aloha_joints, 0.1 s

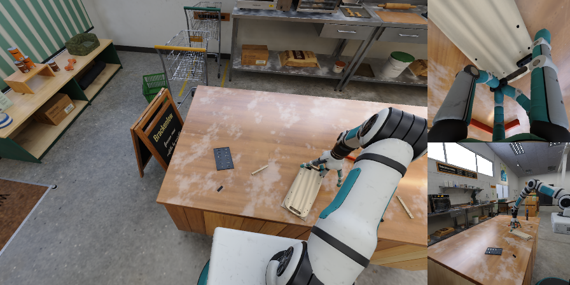R joints 29 56 86 -1 38 0, 581 -288 47, 0 -1 -100, 88 -47 0, 10, tips 0 -13 133, 95 -31 143, 7 11 133, -7 11 133, -89 -29 145. Torso joints 720. Base. Camera 18 196 900, 61 9 -78, 15 -99 0
[0.502, 0.971, 1.506, -0.012, 0.666, -0.001, 0.06, 0.000, -0.013, 0.133, 0.095, -0.031, 0.143, 0.007, 0.011, 0.133, -0.007, 0.011, 0.133, -0.089, -0.029, 0.145, 0.720, 0.000, 0.000, 0.000]

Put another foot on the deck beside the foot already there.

[0.500, 0.971, 1.508, -0.005, 0.658, -0.006, 0.00, 0.000, -0.008, 0.130, 0.100, -0.033, 0.140, 0.006, 0.006, 0.130, -0.005, 0.006, 0.130, -0.090, -0.029, 0.145, 0.720, 0.000, 0.000, 0.000]
